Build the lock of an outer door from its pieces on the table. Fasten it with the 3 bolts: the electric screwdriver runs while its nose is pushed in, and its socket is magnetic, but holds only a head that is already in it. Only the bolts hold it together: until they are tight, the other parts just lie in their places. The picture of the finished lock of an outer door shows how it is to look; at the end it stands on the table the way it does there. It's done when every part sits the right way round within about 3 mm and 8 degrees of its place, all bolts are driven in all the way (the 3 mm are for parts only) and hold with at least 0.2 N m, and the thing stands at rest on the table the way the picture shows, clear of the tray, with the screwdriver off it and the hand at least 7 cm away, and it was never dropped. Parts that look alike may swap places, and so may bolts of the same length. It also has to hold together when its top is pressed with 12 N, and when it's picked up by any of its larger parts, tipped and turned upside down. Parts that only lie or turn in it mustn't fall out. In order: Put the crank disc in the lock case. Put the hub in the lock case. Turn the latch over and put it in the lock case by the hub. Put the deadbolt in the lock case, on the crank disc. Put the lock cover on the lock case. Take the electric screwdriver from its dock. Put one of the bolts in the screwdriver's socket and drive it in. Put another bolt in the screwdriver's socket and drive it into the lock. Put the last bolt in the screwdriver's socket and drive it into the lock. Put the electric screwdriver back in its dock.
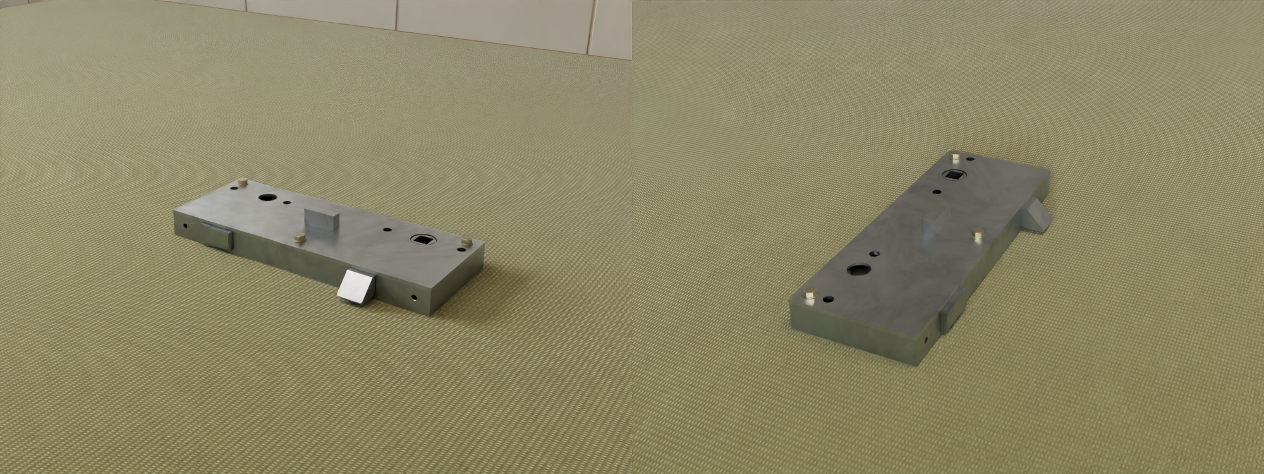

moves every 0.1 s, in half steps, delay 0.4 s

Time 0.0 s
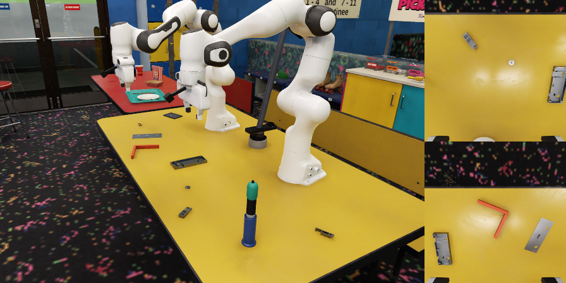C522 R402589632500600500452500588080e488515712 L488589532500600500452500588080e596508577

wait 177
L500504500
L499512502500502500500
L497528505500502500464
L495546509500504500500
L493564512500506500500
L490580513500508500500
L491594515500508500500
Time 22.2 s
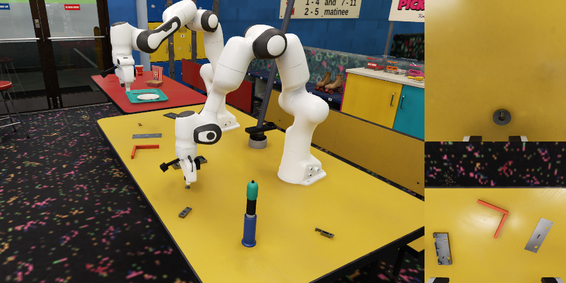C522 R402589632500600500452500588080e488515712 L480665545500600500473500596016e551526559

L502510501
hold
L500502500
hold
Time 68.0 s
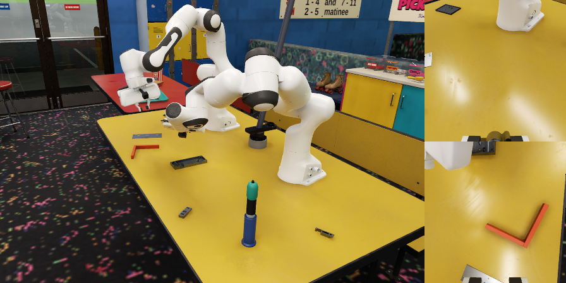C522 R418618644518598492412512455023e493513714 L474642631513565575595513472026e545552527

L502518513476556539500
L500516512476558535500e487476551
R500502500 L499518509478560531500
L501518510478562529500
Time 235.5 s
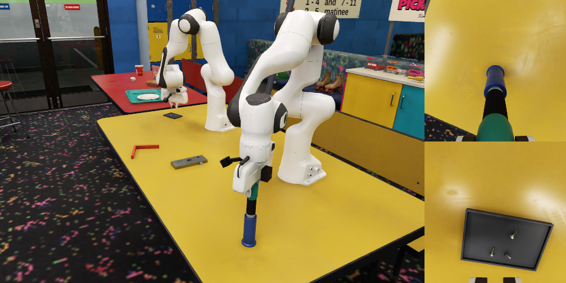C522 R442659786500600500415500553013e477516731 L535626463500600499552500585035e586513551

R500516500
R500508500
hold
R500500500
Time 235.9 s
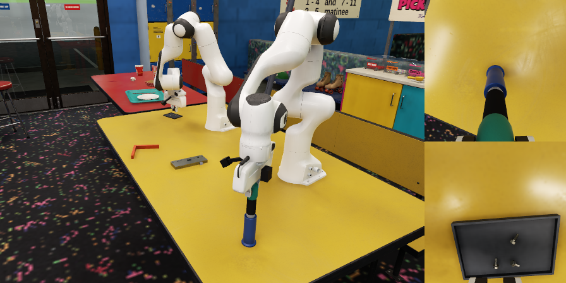C522 R442665785500600500428500570013e468521729 L535626463500600499552500585035e586513550

hold
hold
hold
hold
hold
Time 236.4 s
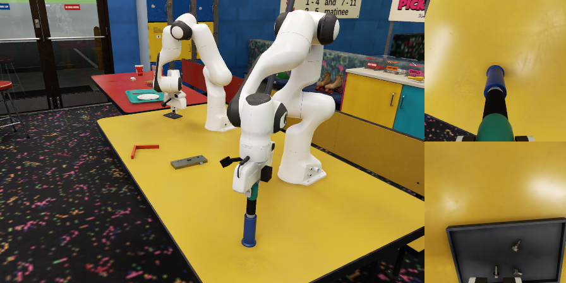C522 R442667785500600500428500570013e466523729 L535626463500600499552500585035e586513551

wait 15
R500500500500500500495
R500504500500502500500
R497510501
R497516501500502500500
R497520501500504500500
R499518502
R500510500
R500504500
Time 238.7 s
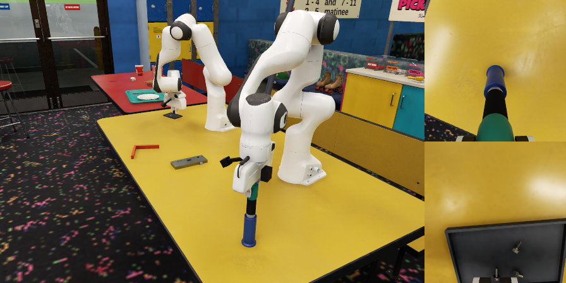C522 R442669785500600500429500570007e463525729 L535626463500600499552500585035e586513550

R500502500
R500502500
R500504500
hold
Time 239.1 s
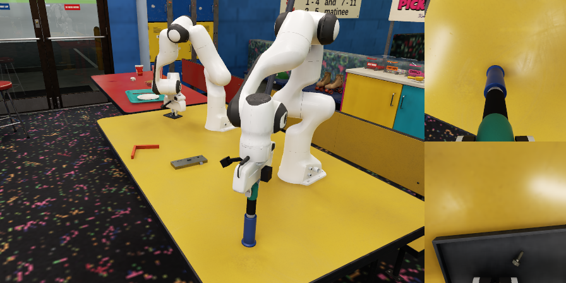C522 R442672786500600500430500572007e461527729 L535626463500600499552500585035e586513550

hold
R500502500
hold
hold
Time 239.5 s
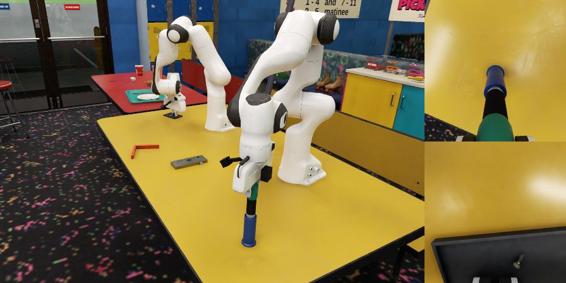C522 R442672786500600500430500571007e460527729 L535626463500600499552500585035e586513551

hold
hold
R500500500500500500493
hold
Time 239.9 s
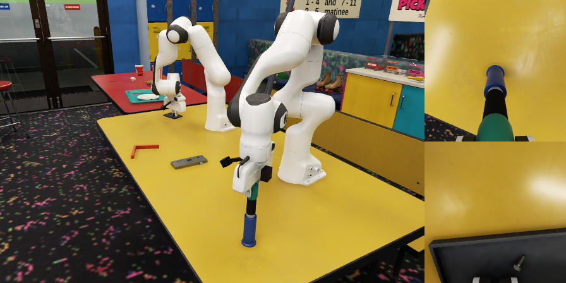C522 R442673786500600500430500571007e460528729 L535626463500600499552500585035e586513550

hold
hold
hold
hold
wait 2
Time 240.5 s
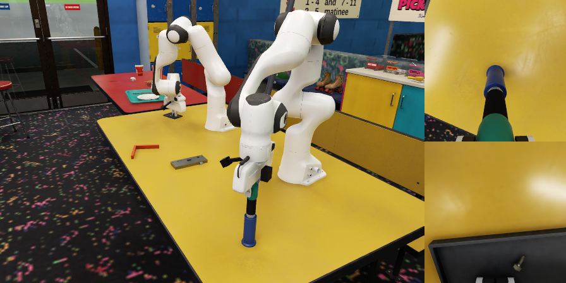C522 R442673786500600500430500571002e460528729 L535626463500600499552500585035e586513551

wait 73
R500496500 L500496500
R500490500 L500492500
R500480500 L500482500
R500470500 L500472500
R497462498500502500500 L500456500
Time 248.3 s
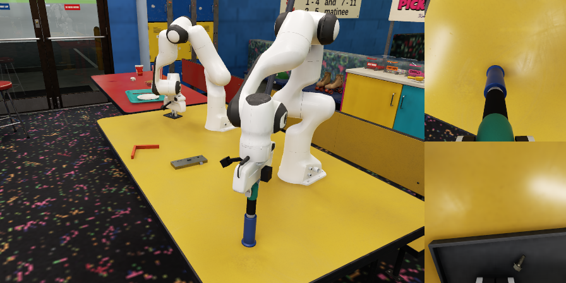C522 R442673786500600500430500571002e460528729 L535626463500600499552500585035e586513550

R494460491498504499500 L500444500
R483464478494508499500 L499430497
R474470463492514498500 L498426499
R460478447489520495500 L497420501
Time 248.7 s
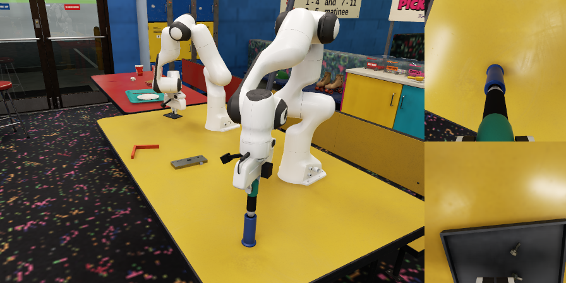C522 R442668786500600500430500572002e464524729 L535623463500600500552500585035e586513552

R449486434485526493500e512496472 L496418502
R443492425484530492500 L494426510502498501500
R443494421482530491500 L486438522504496500500
R449496415480530490500 L478458540509492501500
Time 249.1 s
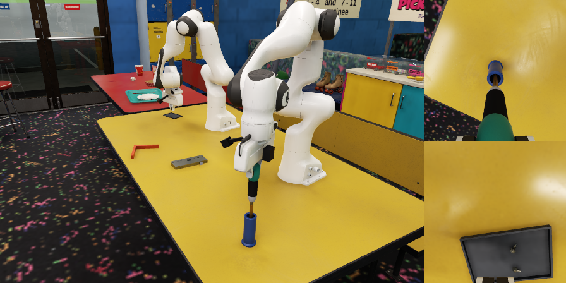C522 R437660780501600495437505577002e474518728 L535608463500600499552501585035e589511559

R455496409480530490500 L468474556511488502500
R461494406481530488500 L460494569513486501500
R470494404481530488500e504502482 L454504579517484503500
R475496403482530487500 L450512585520484503500
